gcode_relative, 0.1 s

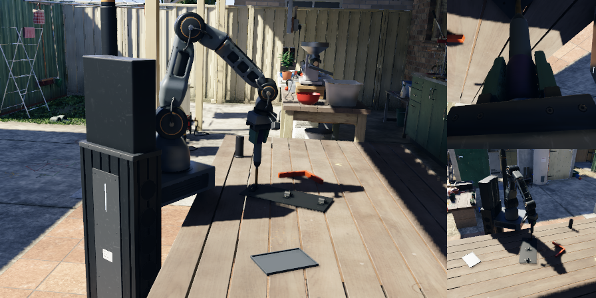R 317 -186 197, 7 20 -98, -95 30 0, 35. Base. Camera -1045 -1083 571, 77 59 -25, 62 -79 3

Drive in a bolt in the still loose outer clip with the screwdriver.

G91 G1 X0.0 Y-0.1 Z-0.6 A0.0 B0.0 C0.0 S0.0
